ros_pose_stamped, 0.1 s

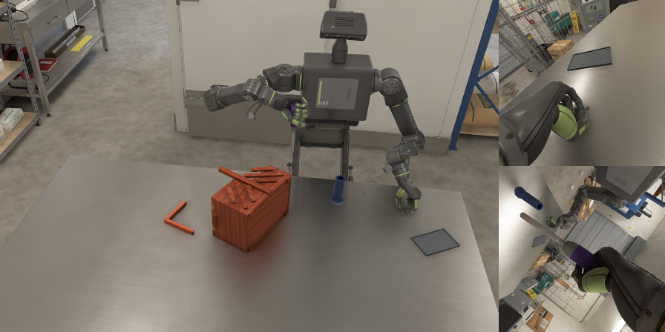R 469 -142 1171, 74 63 -24, -68 71 -20, 0, tips 35 61 104, 19 35 71, 6 34 71, -9 31 66, -22 38 54. L 431 281 755, 26 -15 -95, -62 -78 -5, 0, tips 18 -41 105, 20 -53 107, 6 -44 67, -10 -42 60, -21 -40 54. Base. Camera 1958 -255 2090, -80 -4 -60, -7 100 1
right_pose: {position: {x: 0.4689, y: -0.1418, z: 1.1705}, orientation: {x: -0.348, y: 0.706, z: 0.154, w: 0.597}}
right_gripper: {position: 0.0000}
right_thumb: {thumb_x: 0.0350, thumb_y: 0.0609, thumb_z: 0.1039}
right_index: {index_x: 0.0194, index_y: 0.0350, index_z: 0.0714}
right_middle: {middle_x: 0.0059, middle_y: 0.0344, middle_z: 0.0706}
right_ring: {ring_x: -0.0091, ring_y: 0.0311, ring_z: 0.0657}
right_little: {little_x: -0.0215, little_y: 0.0377, little_z: 0.0545}
left_pose: {position: {x: 0.4312, y: 0.2815, z: 0.7548}, orientation: {x: 0.931, y: -0.331, z: 0.149, w: 0.027}}
left_gripper: {position: 0.0000}
left_thumb: {thumb_x: 0.0183, thumb_y: -0.0410, thumb_z: 0.1050}
left_index: {index_x: 0.0197, index_y: -0.0535, index_z: 0.1070}
left_middle: {middle_x: 0.0063, middle_y: -0.0439, middle_z: 0.0669}
left_ring: {ring_x: -0.0098, ring_y: -0.0418, ring_z: 0.0595}
left_little: {little_x: -0.0211, little_y: -0.0402, little_z: 0.0539}
base: {forward: 0.0000, left: 0.0000, turn_left: 0.000}

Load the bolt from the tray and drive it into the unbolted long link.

right_pose: {position: {x: 0.4690, y: -0.1420, z: 1.1708}, orientation: {x: -0.349, y: 0.708, z: 0.153, w: 0.595}}
right_thumb: {thumb_x: 0.0341, thumb_y: 0.0632, thumb_z: 0.1026}
right_index: {index_x: 0.0213, index_y: 0.0460, index_z: 0.0564}
right_middle: {middle_x: 0.0063, middle_y: 0.0424, middle_z: 0.0576}
right_ring: {ring_x: -0.0109, ring_y: 0.0422, ring_z: 0.0500}
right_little: {little_x: -0.0205, little_y: 0.0379, little_z: 0.0545}
left_pose: {position: {x: 0.4316, y: 0.2809, z: 0.7531}, orientation: {x: 0.931, y: -0.331, z: 0.148, w: 0.027}}
left_thumb: {thumb_x: 0.0193, thumb_y: -0.0500, thumb_z: 0.1000}
left_index: {index_x: 0.0207, index_y: -0.0445, index_z: 0.1020}
left_middle: {middle_x: 0.0063, middle_y: -0.0439, middle_z: 0.0656}
left_ring: {ring_x: -0.0098, ring_y: -0.0421, ring_z: 0.0582}
left_little: {little_x: -0.0211, little_y: -0.0410, little_z: 0.0533}
base: {forward: 0.0001, left: 0.0000, turn_left: 0.000}
